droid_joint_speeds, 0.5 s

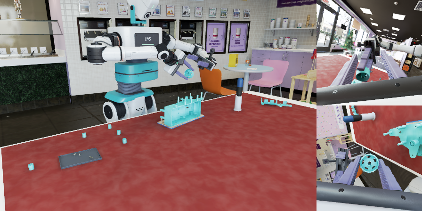R joints 80 44 -85 109 -62 39 68, 430 45 251, 0 86 -51, -34 -48 -81, 50. L joints 49 70 -70 110 10 48 -94, 422 105 322, 15 -97 19, -91 -6 42, 66. Torso joints 356. Base. Camera 1193 -997 462, -66 69 -30, 72 69 -1

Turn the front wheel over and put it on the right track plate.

[0.00, -0.06, 0.00, -0.04, 0.00, 0.01, -0.01, 0.69, -0.04, 0.06, 0.02, 0.02, 0.04, 0.01, -0.04, 0.49, 0.000, 0.000, 0.000, 0.059]
